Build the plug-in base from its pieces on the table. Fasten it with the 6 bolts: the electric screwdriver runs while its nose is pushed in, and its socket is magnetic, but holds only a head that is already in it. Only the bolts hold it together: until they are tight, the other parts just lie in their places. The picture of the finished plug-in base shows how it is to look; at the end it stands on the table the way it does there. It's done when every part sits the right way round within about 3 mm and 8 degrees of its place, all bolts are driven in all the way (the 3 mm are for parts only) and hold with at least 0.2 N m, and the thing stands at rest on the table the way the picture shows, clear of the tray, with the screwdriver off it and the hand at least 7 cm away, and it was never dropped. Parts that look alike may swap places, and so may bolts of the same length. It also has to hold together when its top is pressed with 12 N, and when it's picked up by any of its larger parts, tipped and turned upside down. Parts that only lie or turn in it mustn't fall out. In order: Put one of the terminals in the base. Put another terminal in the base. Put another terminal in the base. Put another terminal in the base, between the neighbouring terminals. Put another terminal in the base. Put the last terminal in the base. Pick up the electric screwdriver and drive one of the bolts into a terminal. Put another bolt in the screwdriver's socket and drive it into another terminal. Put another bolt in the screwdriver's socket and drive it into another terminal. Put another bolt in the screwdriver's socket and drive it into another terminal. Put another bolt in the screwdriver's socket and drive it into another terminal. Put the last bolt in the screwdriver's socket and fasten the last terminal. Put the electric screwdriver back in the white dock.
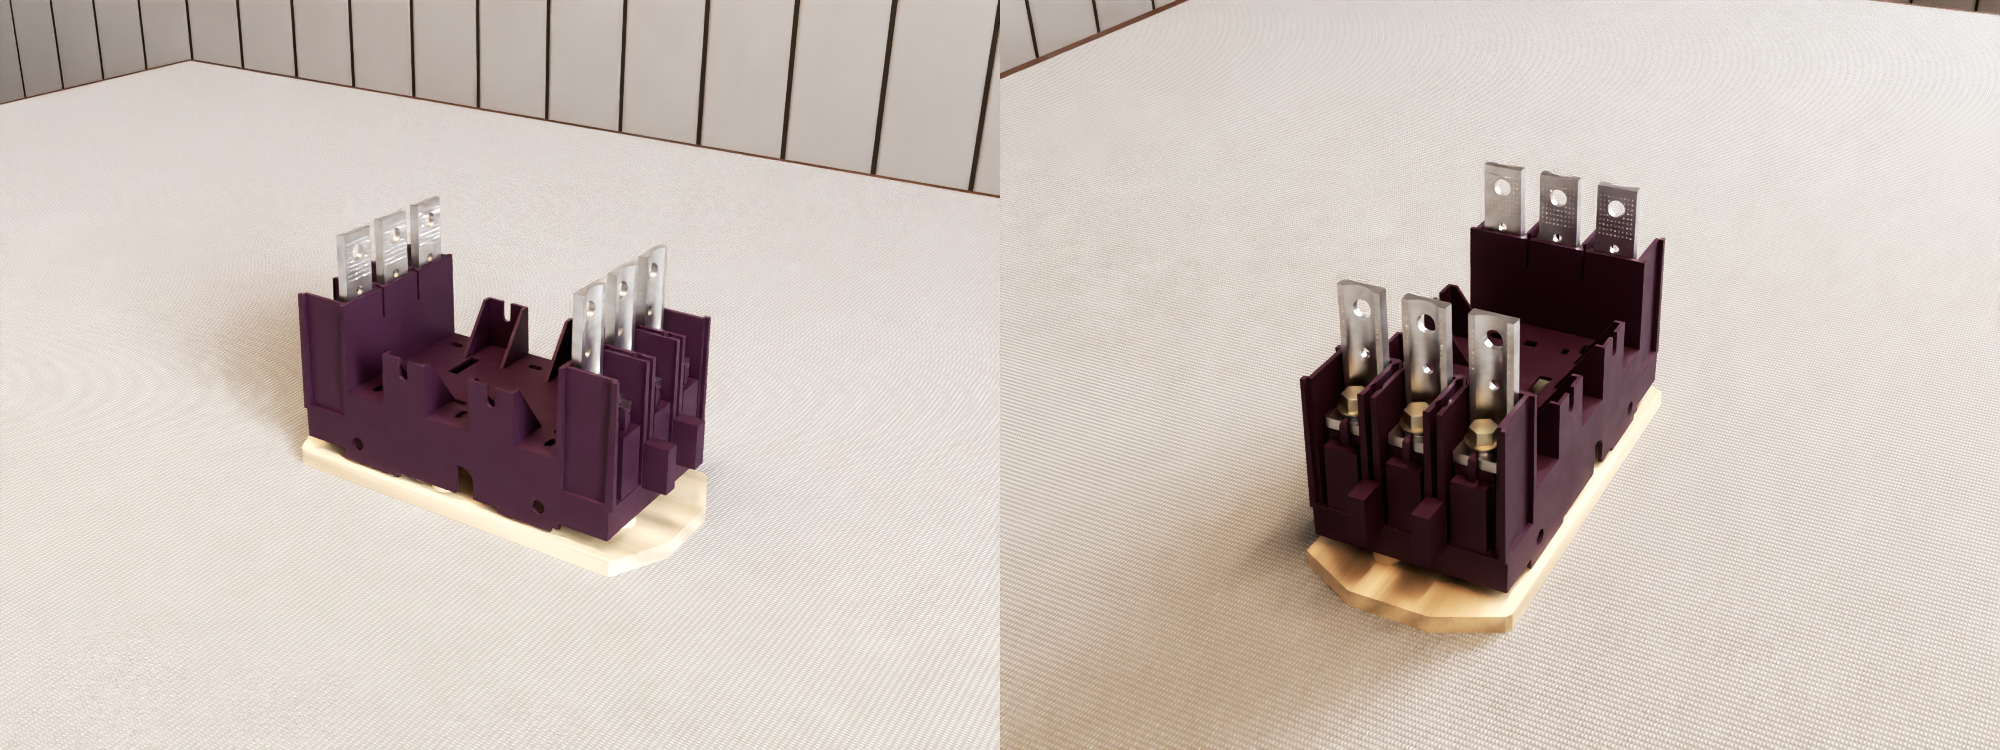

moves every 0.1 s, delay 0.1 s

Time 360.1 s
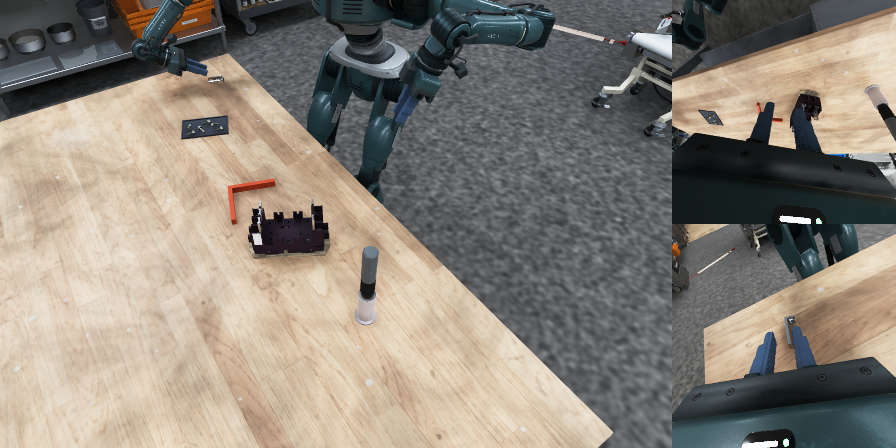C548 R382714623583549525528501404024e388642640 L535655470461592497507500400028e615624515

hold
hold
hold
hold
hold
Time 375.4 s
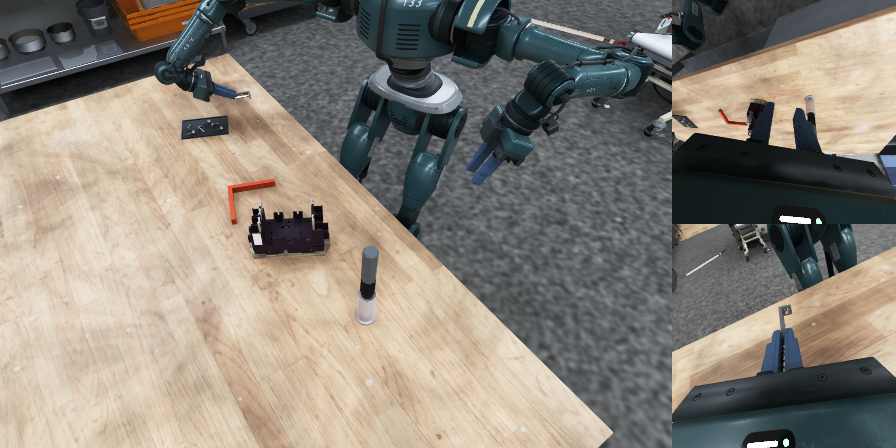C548 R417706573583550525529500404004e421637597 L569655420461592497507500400028e648624465

hold
hold
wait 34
R503499501499500500500
R508497502
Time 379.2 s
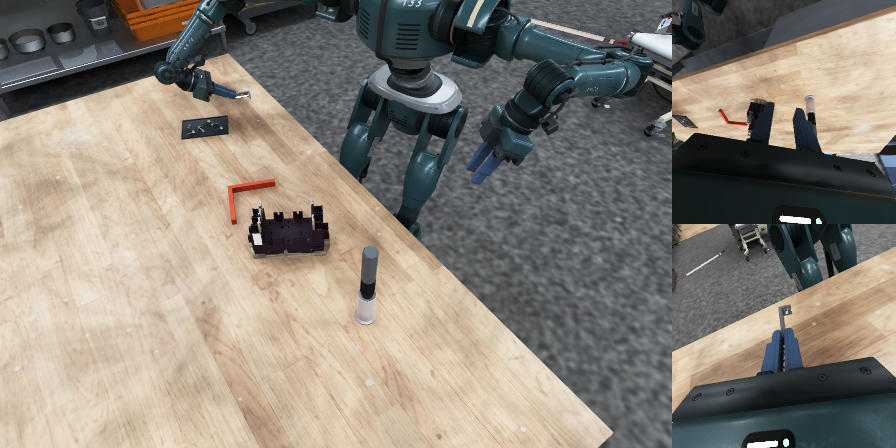C548 R417706573583550525529500404004e421637597 L569655420461592497507500400028e648624465

R516493504496499501500
R525489504493499502500
R534485500490499503500
R541481494488498503500
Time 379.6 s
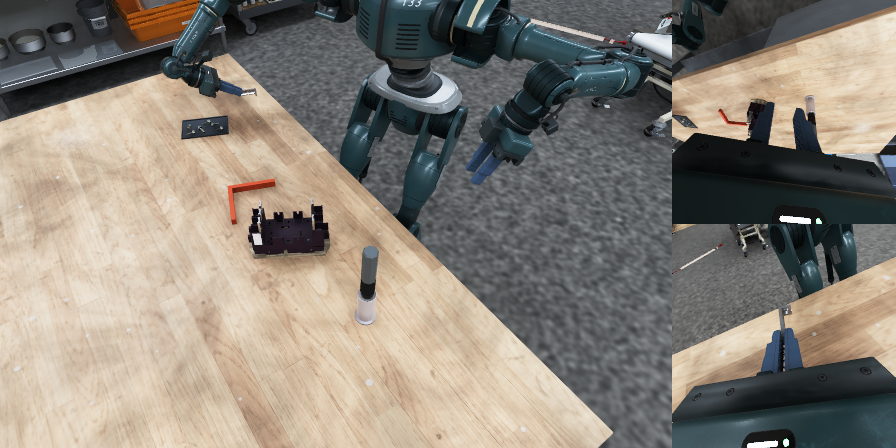C548 R423704574581553523531495405004e423633606 L569655420461592497507500400028e648624465

R543481486486497504500
R542483478485497505500
R540486472484496505500
R538487468484496505500
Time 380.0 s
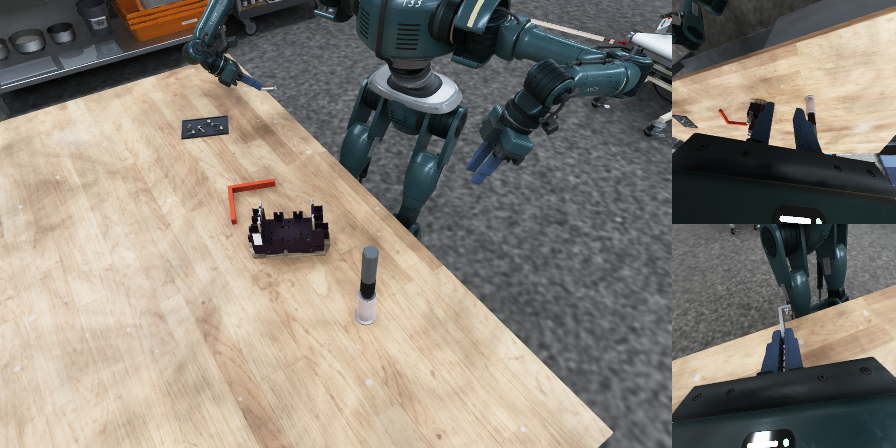C548 R441696569577562515536478409004e429628621 L569655420461592497507500400028e648624465

R536486465484495506500
R534485462484495507500
R533485460484495507500
R531486458485494507500
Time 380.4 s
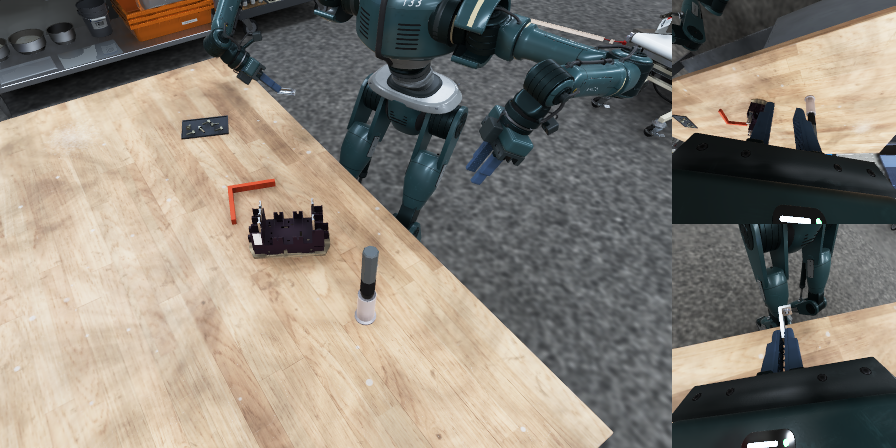C548 R457690555569572505545462419004e430628623 L569655420461592497507500400028e648624465

R529489457485494508500
R527490456485494508500e486497470
R527491454485493509500 Le500500500
R526491452486493510500e484495455
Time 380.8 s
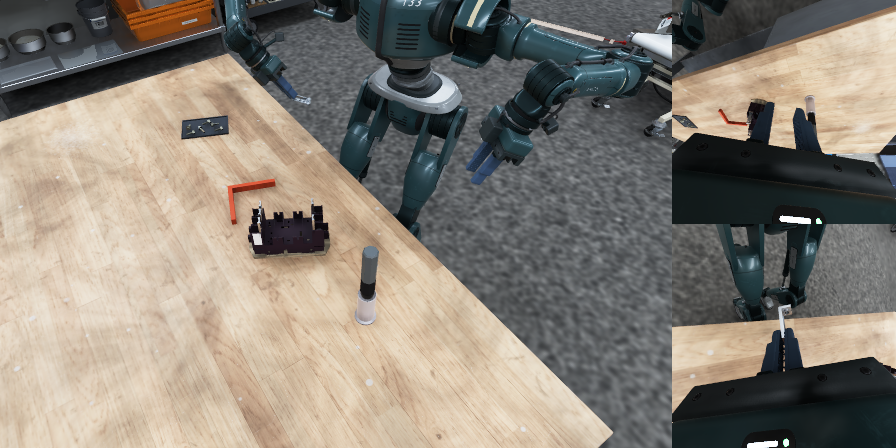C548 R470685537561579494557452433004e425627613 L569655420462592497507500400028e648624465

R524492451486493510500 Le500503499
R521491451486493510500e490492448
R520493451487493510500
R520493450488492511500
